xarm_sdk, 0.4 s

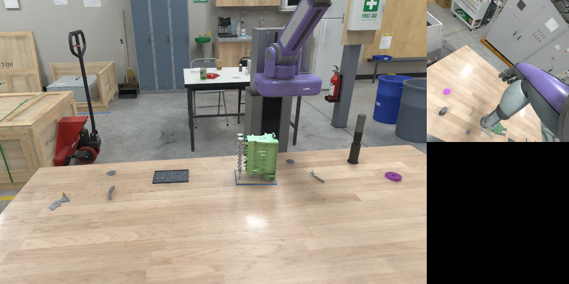R 569 127 699, 0 0 -100, 100 0 0, 93, tips 15 -10 122, 21 103 119, 4 105 123, -13 105 119, -28 101 98. Base. Camera 1676 -554 659, -90 9 -42, 11 99 -1
arm.set_servo_cartesian([568.9, 127.3, 699.0, -180.0, 0.0, 90.1])
arm.set_gripper_position(850)
arm.move_thumb(14.8, -9.7, 122.0)
arm.move_index(21.3, 103.4, 119.1)
arm.move_middle(3.9, 105.1, 122.9)
arm.move_ring(-12.6, 105.4, 119.5)
arm.move_little(-28.4, 101.5, 98.4)
base.move(0.0, 0.0, 0.0)

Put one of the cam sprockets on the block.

arm.set_servo_cartesian([563.6, 127.1, 701.0, -180.2, 0.0, 90.0])
base.move(-85.2, 0.0, -0.2)
